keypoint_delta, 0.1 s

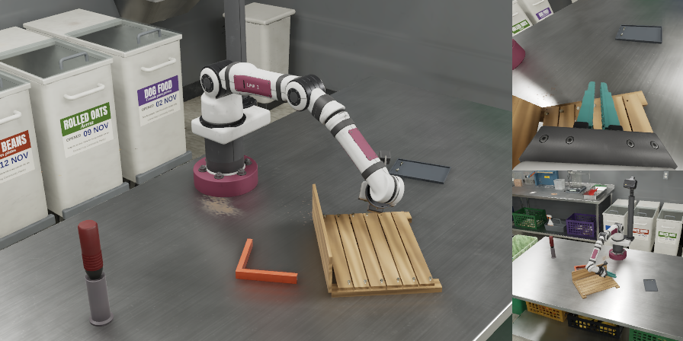R 250 900 1599, 0 56 83, 97 20 -13, 10. Camera 952, -1 45 89, 100 3 0

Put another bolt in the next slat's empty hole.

R524492533473511485471518487
